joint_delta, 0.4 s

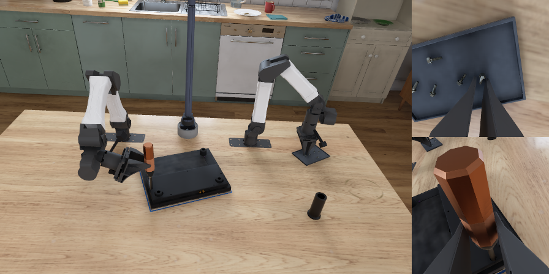R joints 1 24 99 57 22 90, 422 -117 168, -2 93 -38, 100 2 0, 31. L joints -82 0 130 51 90 100, 140 543 15, 0 0 -100, 3 -100 0, 11. Camera 1206 47 850, -81 3 -58, 0 100 5

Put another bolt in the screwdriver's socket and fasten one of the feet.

R500500500500500500490 L500499502494500500489
